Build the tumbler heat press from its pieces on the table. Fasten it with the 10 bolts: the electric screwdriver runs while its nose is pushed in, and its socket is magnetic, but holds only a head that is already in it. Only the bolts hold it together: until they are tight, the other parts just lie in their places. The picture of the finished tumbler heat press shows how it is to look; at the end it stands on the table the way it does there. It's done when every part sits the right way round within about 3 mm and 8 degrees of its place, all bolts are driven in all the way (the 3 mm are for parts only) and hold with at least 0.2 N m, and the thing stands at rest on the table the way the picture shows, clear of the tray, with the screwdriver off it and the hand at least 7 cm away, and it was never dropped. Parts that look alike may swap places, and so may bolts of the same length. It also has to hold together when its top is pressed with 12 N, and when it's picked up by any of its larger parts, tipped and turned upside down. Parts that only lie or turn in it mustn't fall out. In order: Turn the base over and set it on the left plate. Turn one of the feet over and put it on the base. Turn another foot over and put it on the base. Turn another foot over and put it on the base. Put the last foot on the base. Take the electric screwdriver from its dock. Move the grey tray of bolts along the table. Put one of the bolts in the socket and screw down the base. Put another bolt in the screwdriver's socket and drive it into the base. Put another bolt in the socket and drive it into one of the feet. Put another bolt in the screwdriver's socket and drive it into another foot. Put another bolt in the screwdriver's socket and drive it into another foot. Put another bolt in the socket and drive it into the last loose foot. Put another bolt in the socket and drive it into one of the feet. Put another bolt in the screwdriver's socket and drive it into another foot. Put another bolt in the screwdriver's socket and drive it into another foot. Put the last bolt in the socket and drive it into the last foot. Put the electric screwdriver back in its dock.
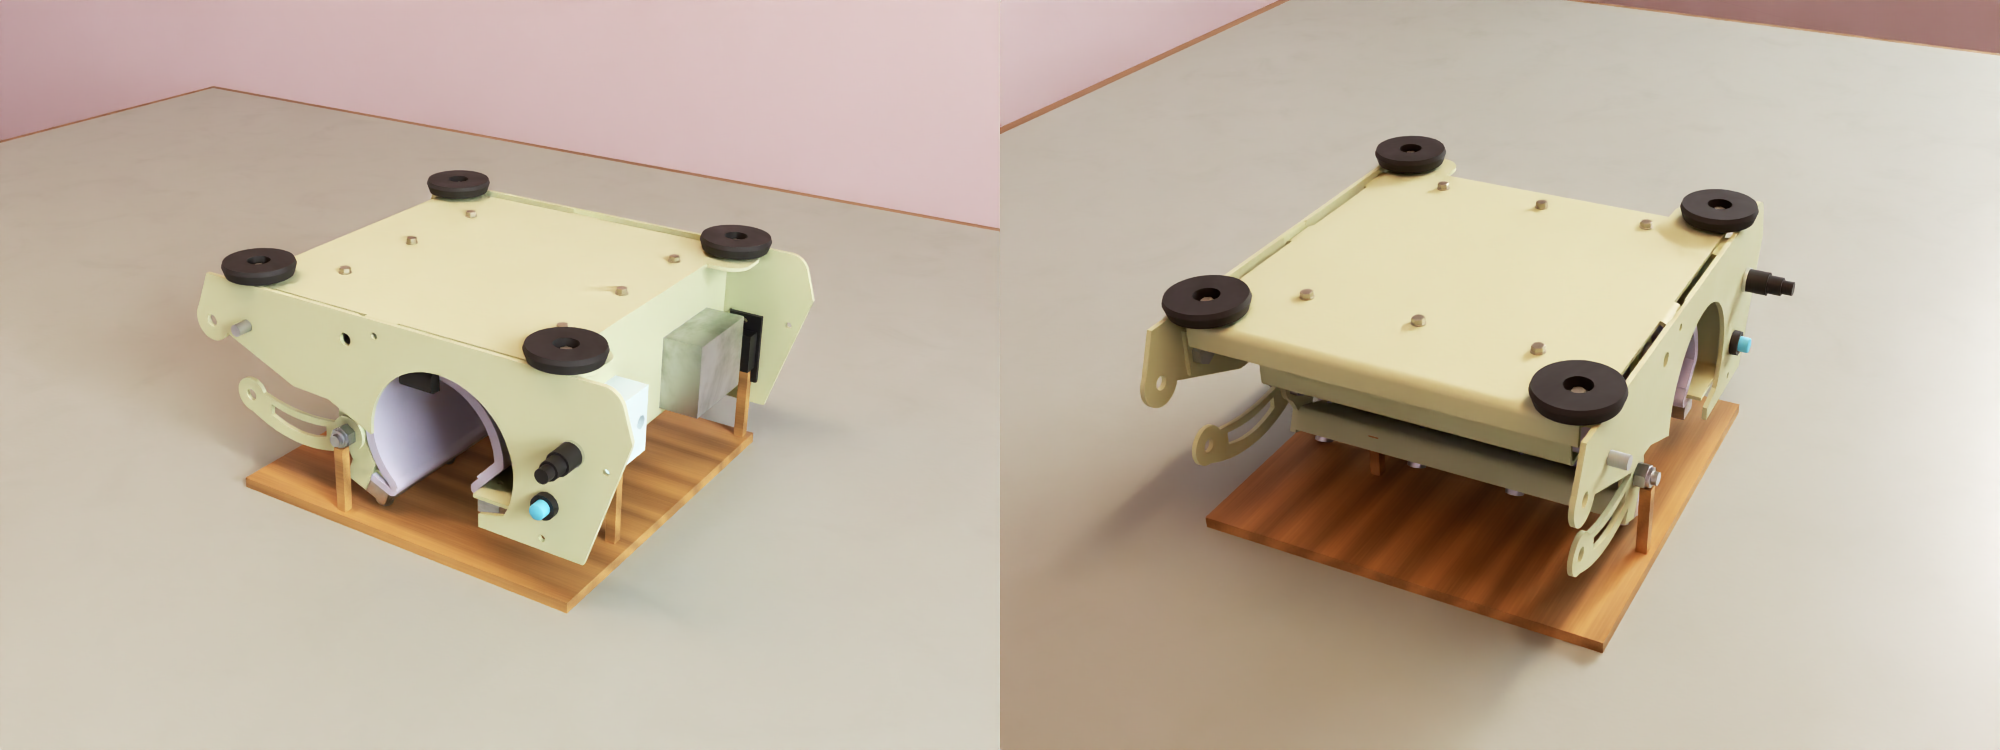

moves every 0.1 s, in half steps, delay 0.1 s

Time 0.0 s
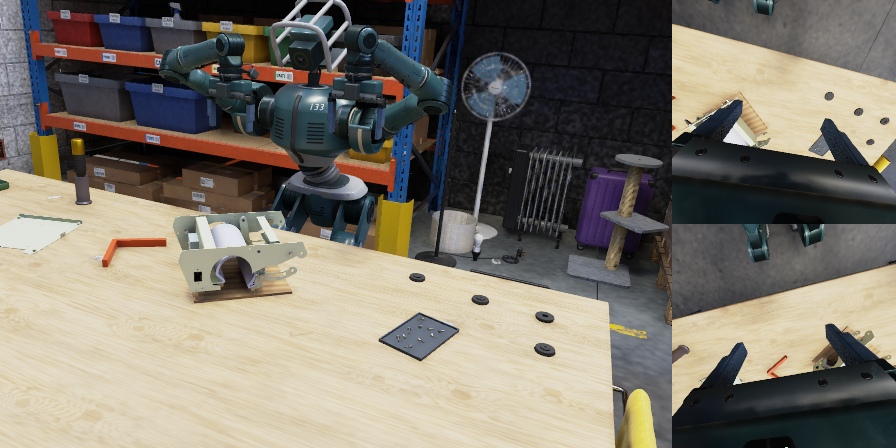C520 R430572636500600500592500460110e379537687 L513562587500600501592500460110e566540629

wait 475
B500499500
B502496500
B504491499
B507486498
B509481498
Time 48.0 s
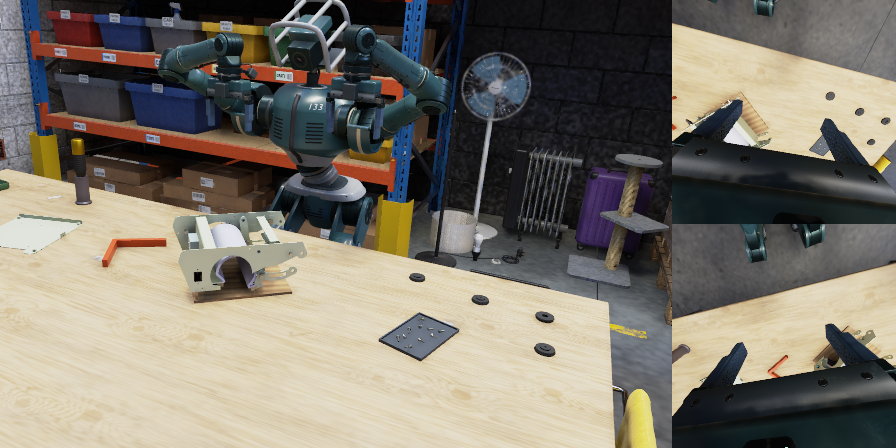C520 R428572636500600500592500460110e377537687 L512562587500600501592500460110e564540629

B512477498
B513472497
B515469497
B516467497
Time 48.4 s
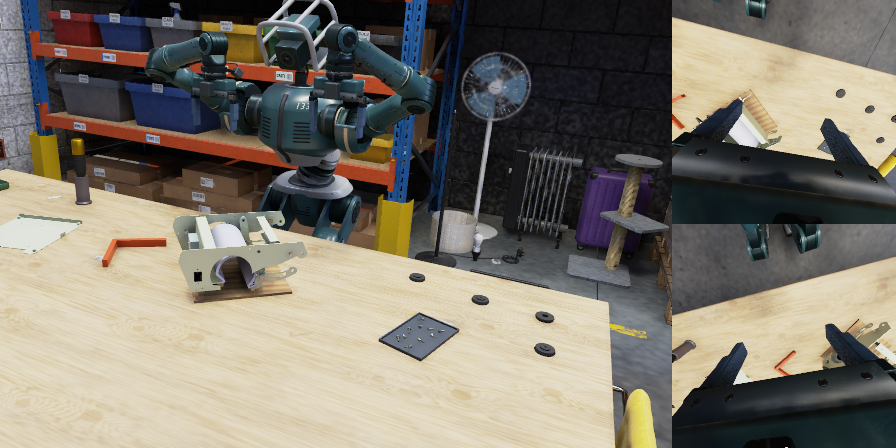C520 R415572636500600500591500459110e362537688 L498562587500600501591500460110e549540628

B517465497
B518463496
B518462496
B518461496
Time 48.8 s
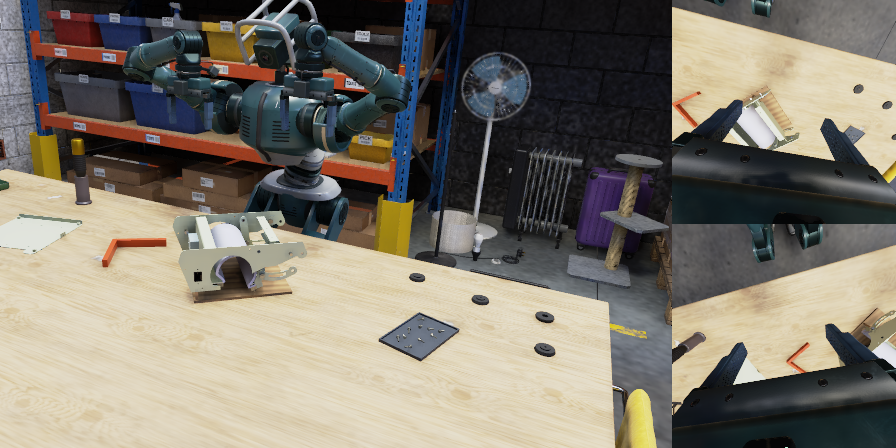C520 R400572636500600500591500459110e349537688 L482562586500600501591500459110e536540627

B518462496
B518464496
B517465496
B515468497
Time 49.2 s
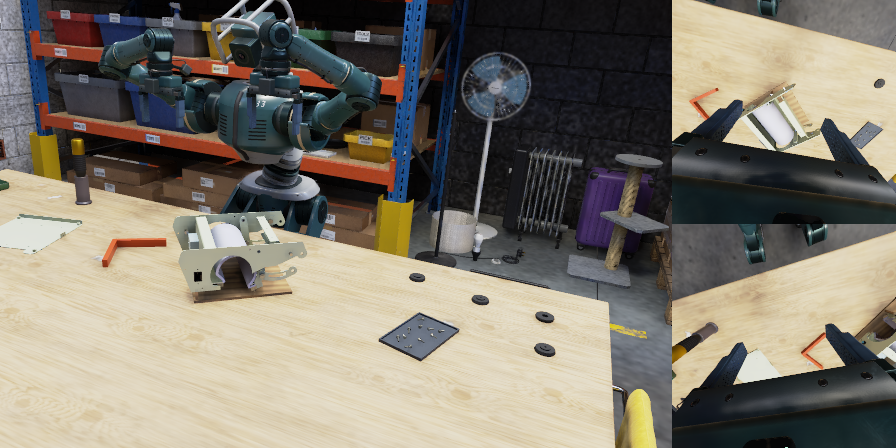C520 R378572636500600500590500457110e327537689 L460562585500600501591500458110e512540625

B514471497
B512475498
B510479498
B508484498
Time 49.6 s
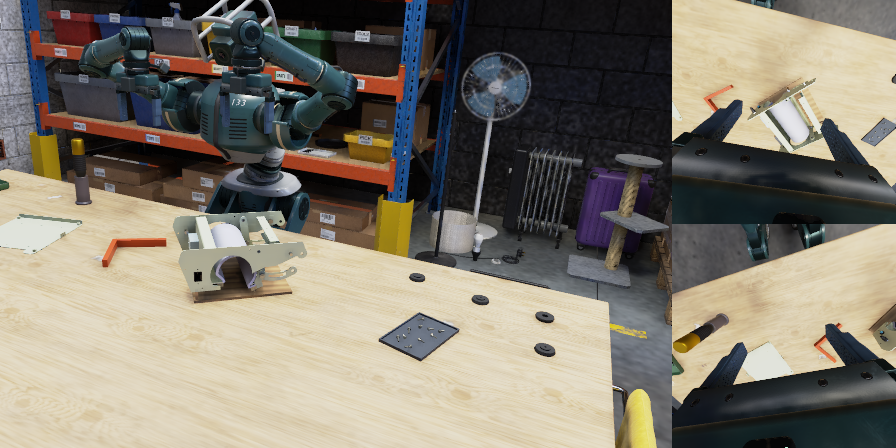C520 R366572637500600500590500457110e317537690 L447562585500600501590500457110e502540625

B505489499
B503494500
hold
hold
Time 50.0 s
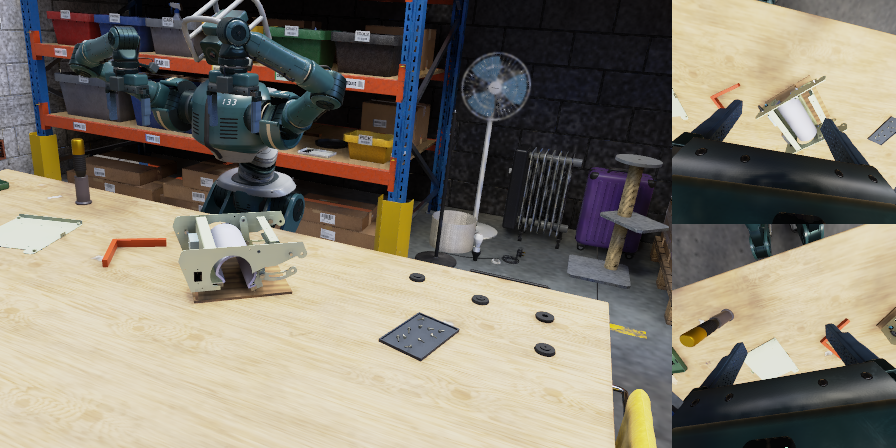C520 R360572637500600500590500456110e311537690 L441562585500600501590500457110e496540624

hold
hold
hold
hold
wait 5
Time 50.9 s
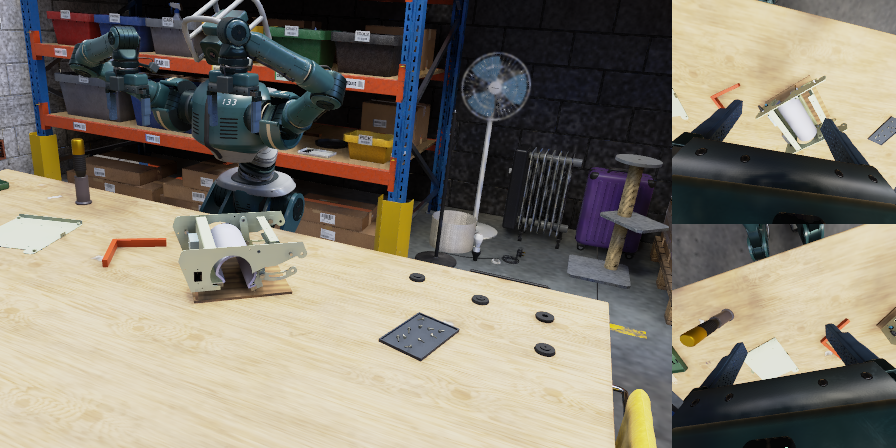C520 R360572637500600500590500456110e311537690 L441562585500600501590500457110e496540624

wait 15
R498502499500502500466 L496502503499498502471
R489508499500506500500 L489504508500496504500
R477520497500512500460 L477510517500490509460e511500506
R462534491500522500460 L460518528499482518460
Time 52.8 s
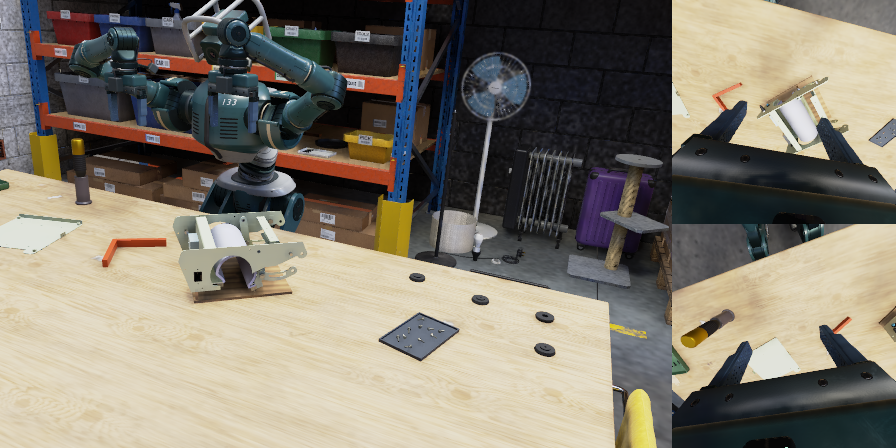C520 R357574637500600500588500452085e309538691 L439563587497600500592503460090e497540625

R449544486500530500460 L444524540498476524460
R434554483500536500460 L429530548499470531460
R426558480500540500460 L420534555501466535460e526518507
R421558478500542500460 L418536558505466537468
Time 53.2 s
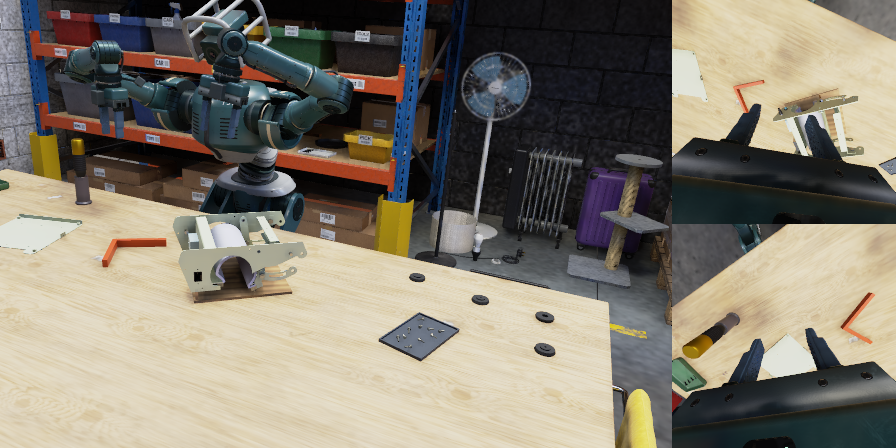C520 R347583634500600501576500435054e305542693 L427568595480598497595519477058e500543625

R422554476500542500466 L419534556505468537500
R419556477500542500500 L420534555507468538500
R417556477499542502500 L424532552509470534500
R417556477499542502500e485522510 L434528546511476531500e507508499
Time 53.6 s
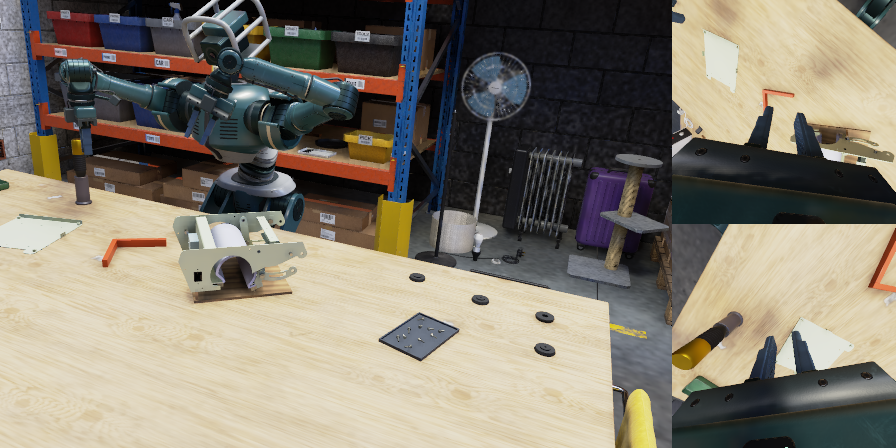C520 R328596628500600501549501413015e299551697 L408576608454589493589546503031e504548626

R418558476499542502500 L449520536507482524500
R424560477500542500500 L470512522505488516500
R427564479500542500500 L483508511503494511500
R431568481497542501500
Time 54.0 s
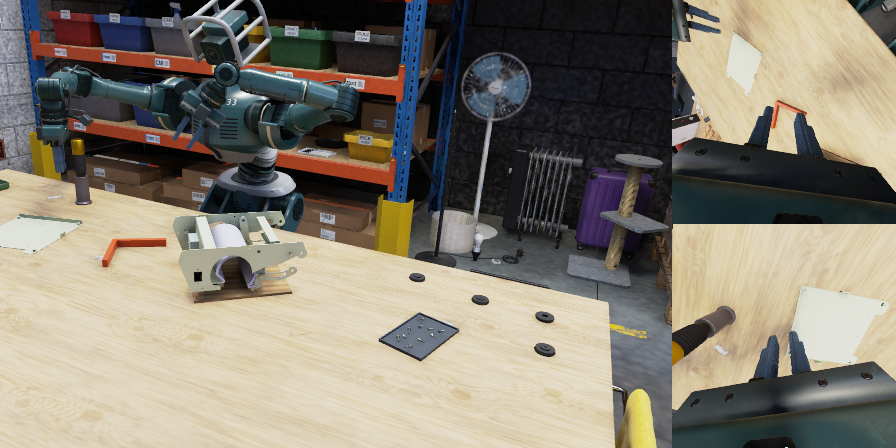C520 R311609623501600501519501402015e297557697 L401579613444582491581557514031e505549626

R438574484499540502500 L497500501
R448574487500536500500 L499500502500500500500
R458570489500530500500
R473560492499520502500
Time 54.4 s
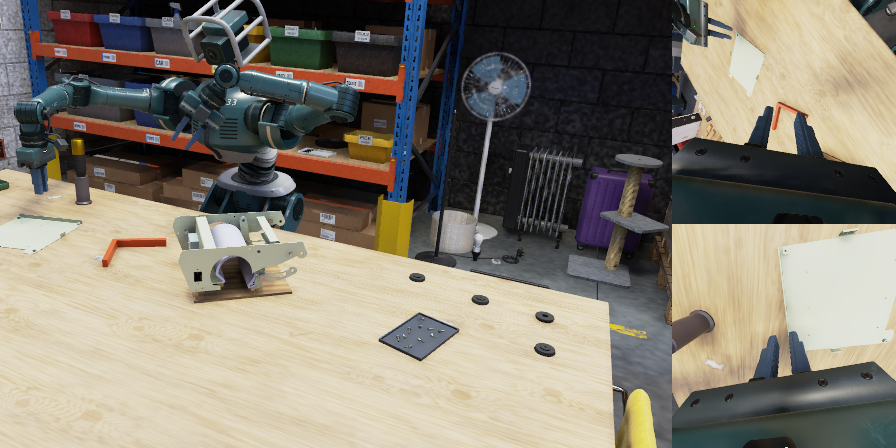C520 R299625620501600501493501400015e297564695 L400580613443582491581557514031e505549626

R484548496499512502500
R492532498
R496518498
hold
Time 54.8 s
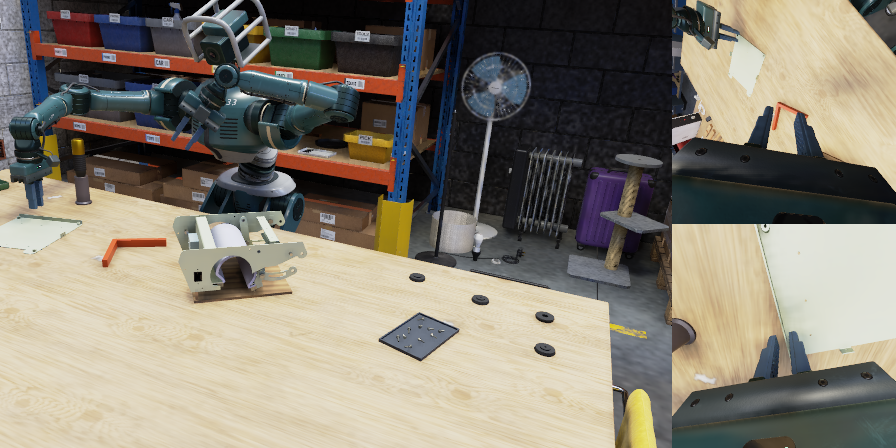C520 R297632620500600501487501401015e297568694 L400580613443582491581557514031e505549626

R502502501
hold
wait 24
R500502500
R497504501
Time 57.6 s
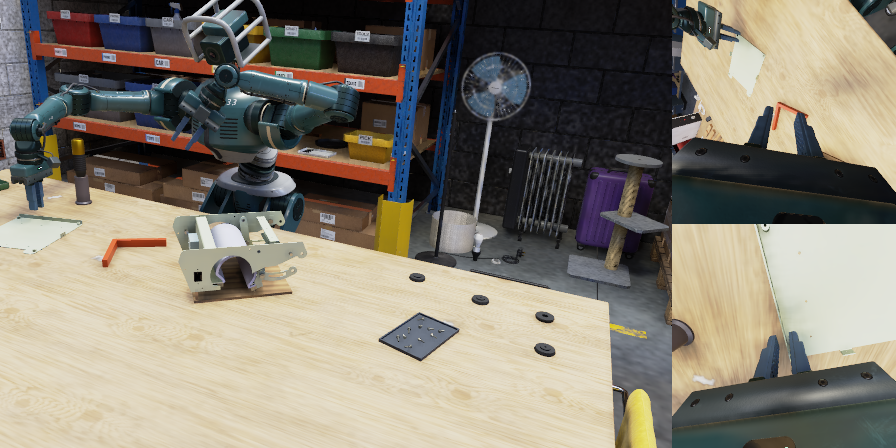C520 R297632620500600501488501401015e297568694 L400580613443582491581557514031e505549626

R497508501
R497510501
R497510501
R496510500
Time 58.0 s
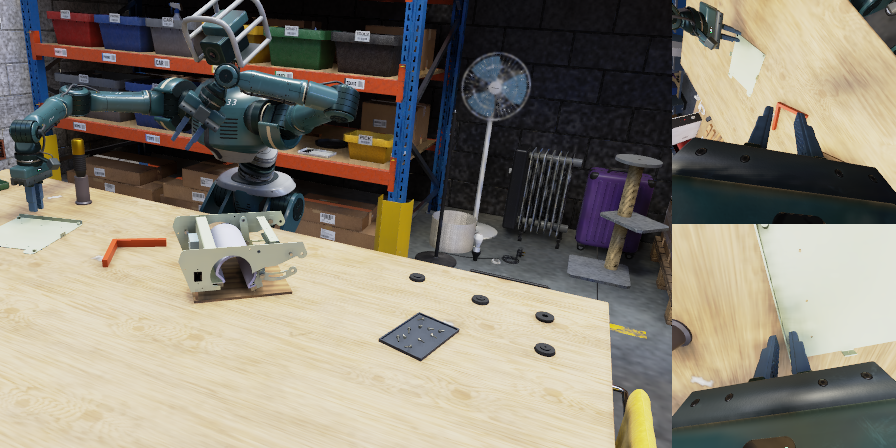C520 R297634620500600501487501401015e297569694 L400580613443582491581557514031e505549626

R496510500
R497510501
R497510501
R497510501
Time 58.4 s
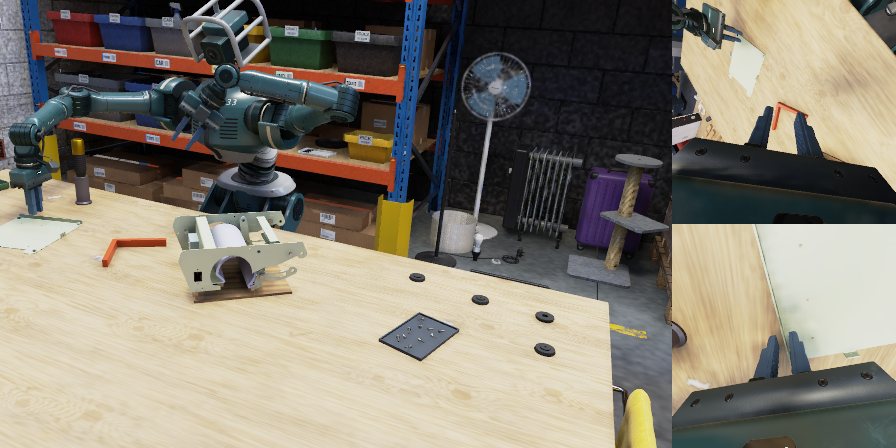C520 R296636620500600501488501401015e297570694 L400580613443582491581557514031e505549626

R498512499
R500512500
R500510500
R500508500
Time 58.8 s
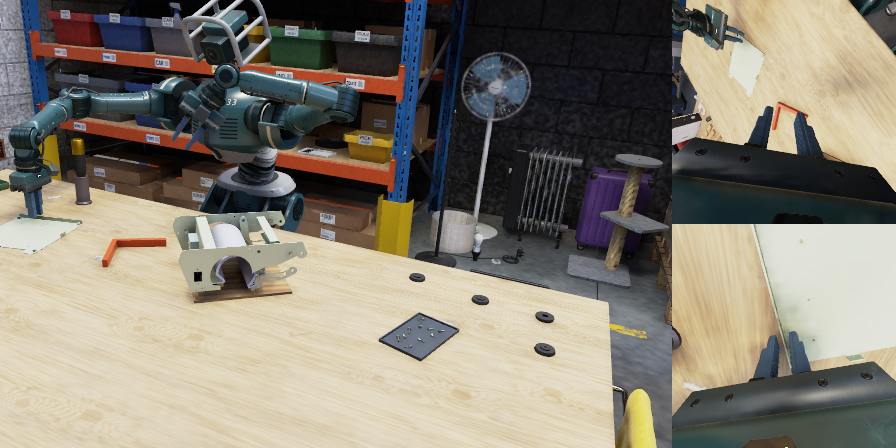C520 R296639620500600501488501401015e297571694 L400580613443582491581557514031e505549626

R501506498
R501506498
R498506499
R500506500
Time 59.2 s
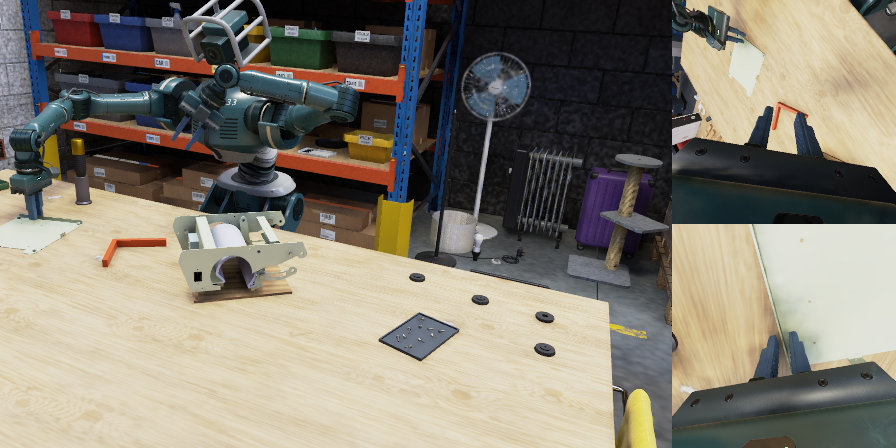C520 R296640620500600501488501401015e297572693 L400580613443582491581557514031e505549626

R500506500
R500506500
R500500500
hold
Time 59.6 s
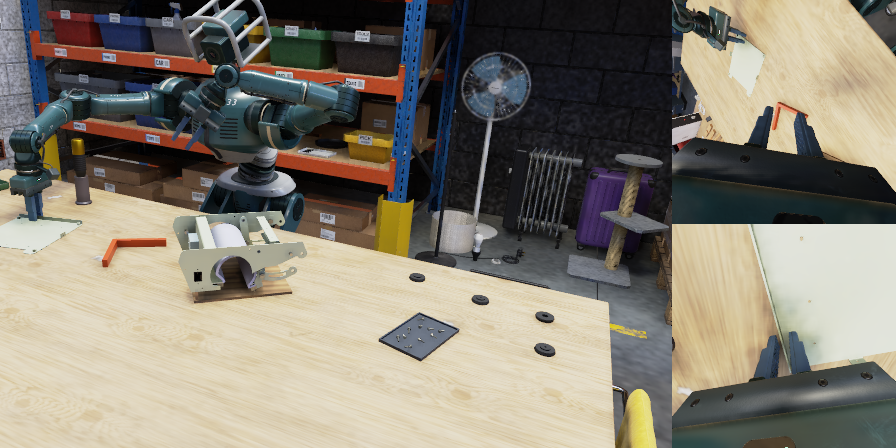C520 R296640620500600500488500401015e297572693 L400580613443582491581557514031e505549626

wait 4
R500500500500500500484
hold
hold
hold
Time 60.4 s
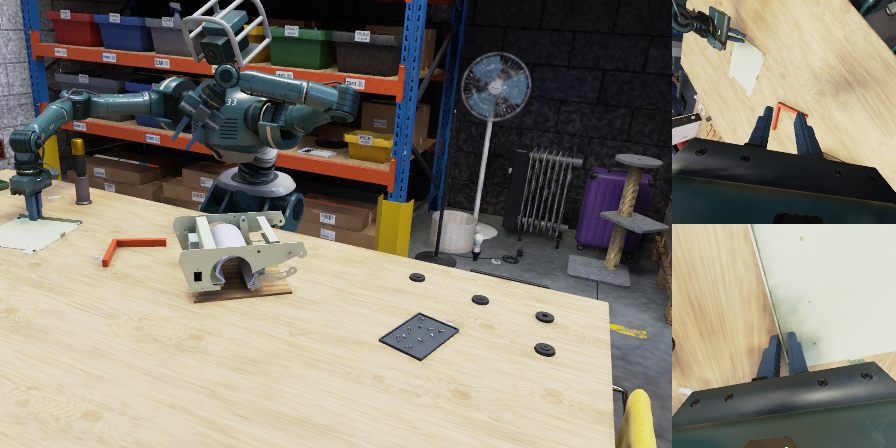C520 R296640620500600501488501401007e297572693 L400580613443582491581557514031e505549626

hold
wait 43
R501502498
R501498498501500498500
R503492499505502498500
